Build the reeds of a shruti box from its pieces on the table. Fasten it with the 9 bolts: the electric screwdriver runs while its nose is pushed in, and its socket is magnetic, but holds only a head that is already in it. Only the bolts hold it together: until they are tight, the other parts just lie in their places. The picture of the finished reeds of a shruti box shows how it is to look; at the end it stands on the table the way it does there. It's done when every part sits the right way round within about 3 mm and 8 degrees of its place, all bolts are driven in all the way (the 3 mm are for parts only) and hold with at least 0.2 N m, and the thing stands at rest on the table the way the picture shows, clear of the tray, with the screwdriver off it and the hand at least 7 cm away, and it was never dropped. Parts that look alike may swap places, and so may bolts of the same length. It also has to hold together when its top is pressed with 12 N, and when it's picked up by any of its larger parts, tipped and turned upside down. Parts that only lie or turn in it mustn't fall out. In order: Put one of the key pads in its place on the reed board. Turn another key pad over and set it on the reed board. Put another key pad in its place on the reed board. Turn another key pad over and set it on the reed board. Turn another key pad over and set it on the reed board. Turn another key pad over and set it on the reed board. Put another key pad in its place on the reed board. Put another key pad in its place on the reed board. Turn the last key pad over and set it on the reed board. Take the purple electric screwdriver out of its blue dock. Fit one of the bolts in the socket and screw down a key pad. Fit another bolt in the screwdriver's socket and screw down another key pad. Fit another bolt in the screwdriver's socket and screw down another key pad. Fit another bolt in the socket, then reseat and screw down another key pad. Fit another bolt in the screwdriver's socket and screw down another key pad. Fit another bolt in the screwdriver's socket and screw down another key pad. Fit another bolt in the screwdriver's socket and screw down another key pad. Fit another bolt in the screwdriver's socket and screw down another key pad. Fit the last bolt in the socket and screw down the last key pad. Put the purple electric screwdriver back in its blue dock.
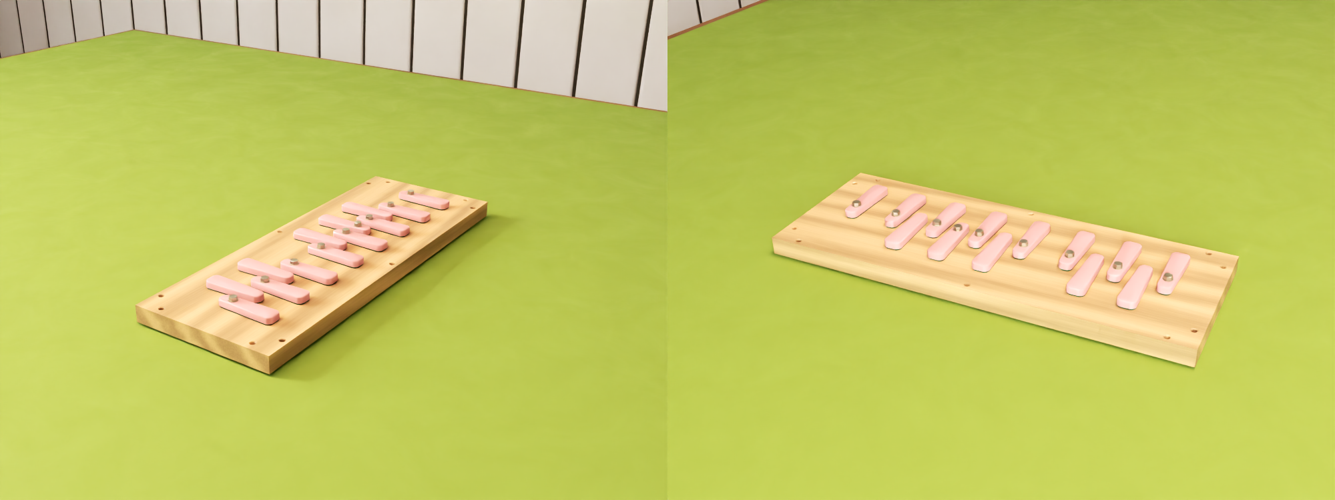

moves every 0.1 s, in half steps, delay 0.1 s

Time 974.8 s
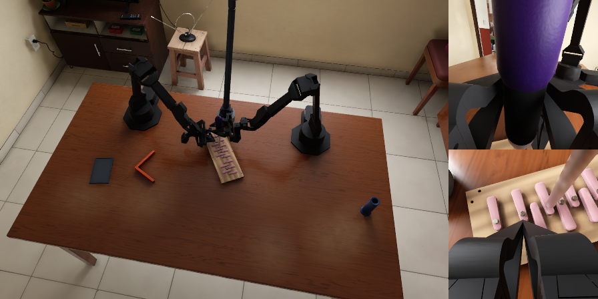C557 R489842489559580502511495401000 L485801480401497487487505599029

hold
hold
hold
hold
hold
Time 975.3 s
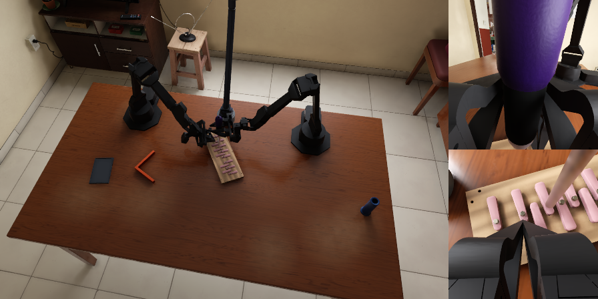C557 R489842489559580502511495401000 L485801480401496487487505599029

hold
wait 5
L499486502
L499492502499500504500
R496504495 L499500502500500500500
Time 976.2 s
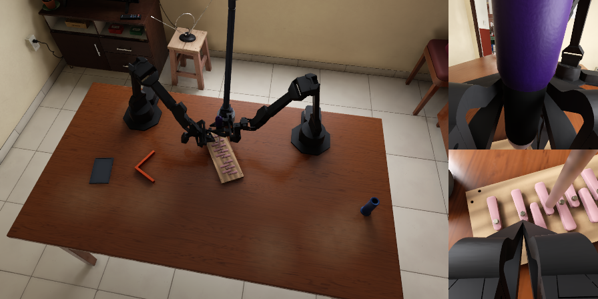C557 R489842489559580502511495401000 L485801480401496487487505599029

R493506495 L502512501499500497500
R493508495499500502500 L502520501501500496500
L502526501500500493500
L502526501
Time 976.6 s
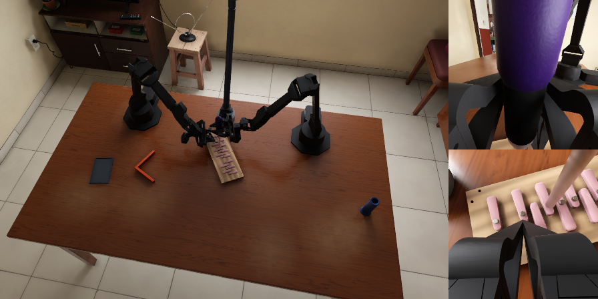C557 R489842489560580502511494401000 L485801480401496487487505599029

hold
hold
hold
hold
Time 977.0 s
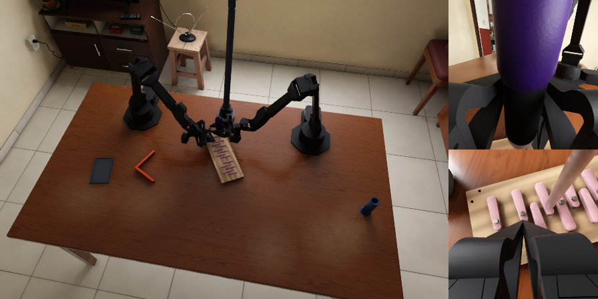C557 R489842489560580502511494401000 L485802480401496487487505599029

L501522503
hold
hold
hold
